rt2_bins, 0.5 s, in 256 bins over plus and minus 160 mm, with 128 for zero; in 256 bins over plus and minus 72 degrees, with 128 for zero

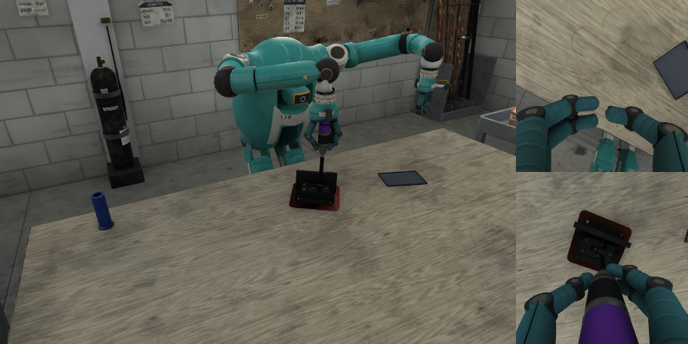R 548 -131 204, -5 3 -100, 21 98 2, 19, tips 0 -19 145, 12 13 145, -12 21 145. L 436 405 184, 0 0 -100, 49 -87 0, 7, tips 0 13 130, 12 -11 131, -12 -12 131. Base. Camera 1411 -722 664, -81 35 -47, 41 91 -3

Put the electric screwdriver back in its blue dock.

0 111 92 116 128 128 128 247 128 128 128 128 128 128 128 128 128 128 128 128 128 128 128 240 128 128 128 128 128 128 128 128 128 128 128 128
